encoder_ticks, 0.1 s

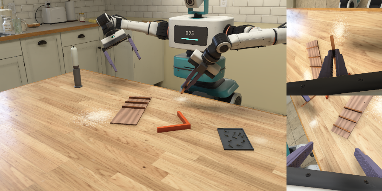R joints 110 66 -98 104 -51 76 -10, 430 -197 918, 0 59 -81, 73 -55 -41, 126. L joints 112 63 -111 110 -51 62 -125, 421 156 861, -1 -60 -80, -33 75 -57, 8. Torso joints 209. Base. Camera 1455 799 1275, -71 -62 -35, -65 76 -3
3302,2801,933,3233,1471,2909,1936,126,3325,2766,786,3301,1468,2750,624,8,209,0,0,2048

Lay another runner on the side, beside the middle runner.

3253,2775,978,3242,1500,2844,1779,126,3272,2720,830,3306,1490,2669,570,6,209,0,0,2048
